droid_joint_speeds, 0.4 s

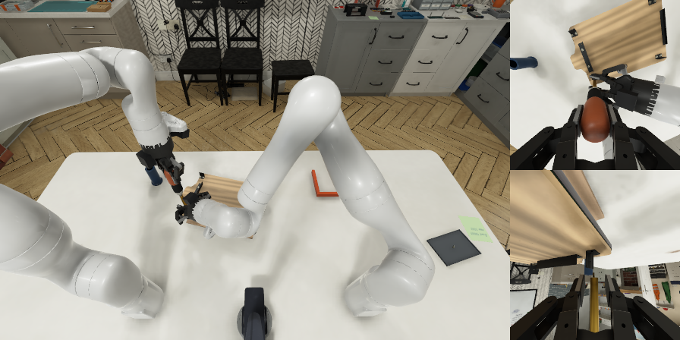R joints 45 49 -42 118 -48 -54 -135, 326 232 897, 52 62 -59, -77 64 0, 30. L joints 11 -1 -6 109 -1 72 18, 333 238 1057, -2 -1 -100, -57 -82 2, 34. Camera -84 -1 1581, 63 -1 -77, -1 -100 0

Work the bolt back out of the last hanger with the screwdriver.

[0.00, 0.00, 0.00, 0.00, 0.00, 0.00, 0.00, 0.65, 0.00, 0.00, 0.00, 0.00, 0.00, 0.00, 0.00, 1.00]
